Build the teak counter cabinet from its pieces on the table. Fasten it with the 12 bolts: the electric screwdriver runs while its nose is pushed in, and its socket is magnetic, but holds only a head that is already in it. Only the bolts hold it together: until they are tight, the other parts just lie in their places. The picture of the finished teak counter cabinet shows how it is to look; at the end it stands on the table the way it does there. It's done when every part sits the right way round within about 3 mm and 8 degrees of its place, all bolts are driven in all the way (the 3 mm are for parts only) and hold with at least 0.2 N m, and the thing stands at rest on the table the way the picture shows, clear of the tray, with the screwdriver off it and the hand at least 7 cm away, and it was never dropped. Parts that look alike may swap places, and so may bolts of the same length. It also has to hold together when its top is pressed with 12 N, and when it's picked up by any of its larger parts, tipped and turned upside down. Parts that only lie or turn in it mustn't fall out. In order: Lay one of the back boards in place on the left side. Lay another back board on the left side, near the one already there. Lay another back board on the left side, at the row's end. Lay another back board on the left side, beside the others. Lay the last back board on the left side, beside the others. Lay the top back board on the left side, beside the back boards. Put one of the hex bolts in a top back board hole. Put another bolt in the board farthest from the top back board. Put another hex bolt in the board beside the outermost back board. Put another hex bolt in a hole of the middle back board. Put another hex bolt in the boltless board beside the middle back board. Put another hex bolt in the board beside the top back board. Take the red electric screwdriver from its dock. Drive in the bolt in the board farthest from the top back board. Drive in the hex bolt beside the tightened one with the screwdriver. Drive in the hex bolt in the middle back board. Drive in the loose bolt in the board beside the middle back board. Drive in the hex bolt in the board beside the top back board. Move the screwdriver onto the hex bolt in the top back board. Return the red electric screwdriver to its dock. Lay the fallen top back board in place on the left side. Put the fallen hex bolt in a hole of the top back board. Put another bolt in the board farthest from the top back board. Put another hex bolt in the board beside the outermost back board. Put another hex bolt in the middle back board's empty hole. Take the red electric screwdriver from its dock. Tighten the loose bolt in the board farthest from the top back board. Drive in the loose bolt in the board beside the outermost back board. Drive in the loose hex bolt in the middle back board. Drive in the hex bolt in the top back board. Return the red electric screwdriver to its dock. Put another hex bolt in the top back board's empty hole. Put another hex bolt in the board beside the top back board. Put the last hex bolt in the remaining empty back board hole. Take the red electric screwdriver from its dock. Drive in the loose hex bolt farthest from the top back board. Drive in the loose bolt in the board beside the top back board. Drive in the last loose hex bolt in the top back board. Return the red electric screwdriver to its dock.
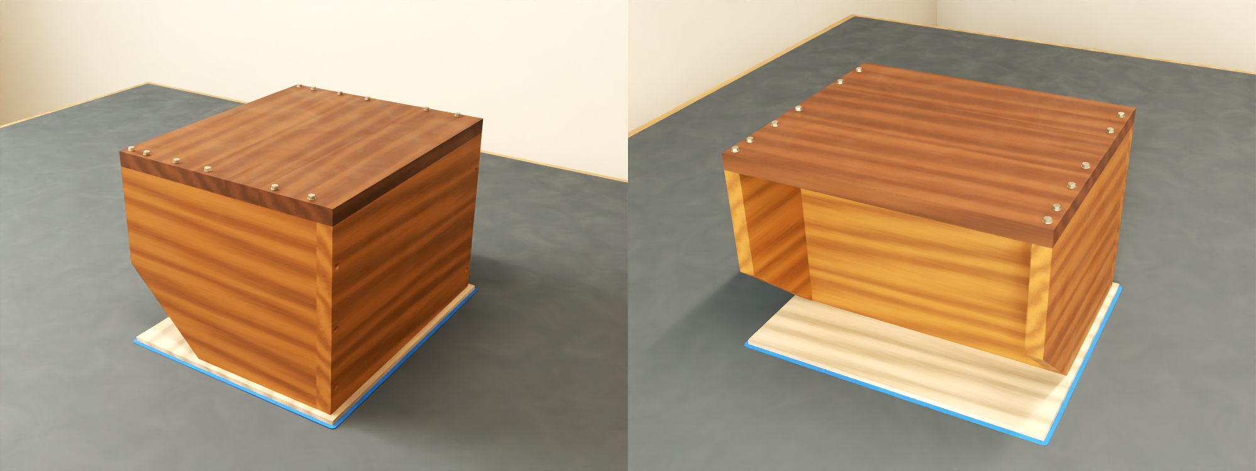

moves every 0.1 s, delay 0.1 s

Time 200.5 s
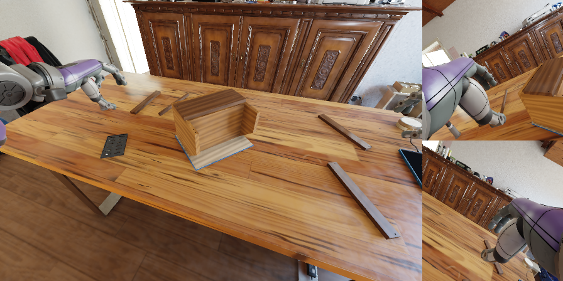C543 R607555323497585553515448584043t515518624i524576626m507576625r490540566e621559211 L435555355522585549484552416059t515490624i524416625m506416625r490460566e384563256 E511543

B483460540
B484460539
B484459540
B484460539
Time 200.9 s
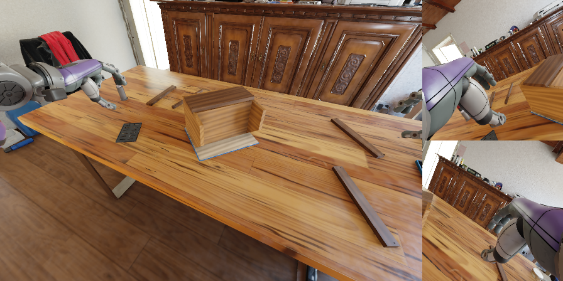C543 R607555323498585553515448584043t515518624i524576626m507576625r490540566e621559211 L435555355522584549484552416059t515490624i524416625m506416625r490460566e385563256 E511543

B483459540
B484461539
B484461538
B484462537
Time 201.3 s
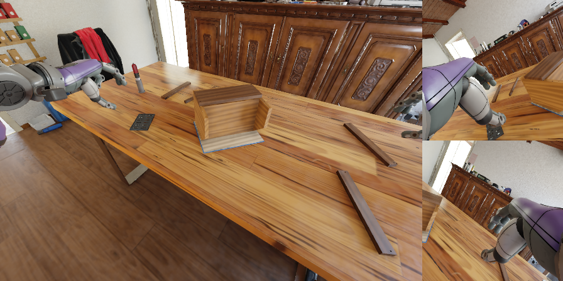C543 R607555323497585553515448584043t515518624i524576626m507576625r490540566e621559211 L435555355522584549484552416059t515490624i524416625m506416625r490460566e384563256 E511543

B485463536
B485464536
B486465534
B486466534
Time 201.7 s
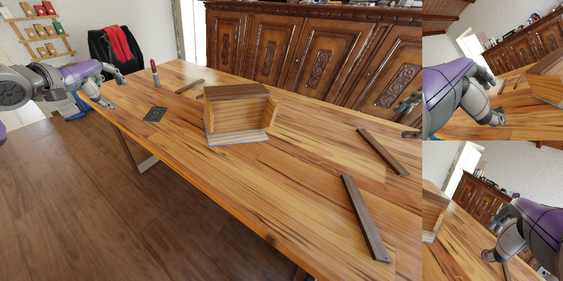C543 R607555323497585553515448584043t515518624i524576626m507576625r490540566e621559211 L435555355522585549484552416059t515490624i524416625m506416625r490460566e384563256 E511543

B486467533
B487469530
B488471529
B488472528
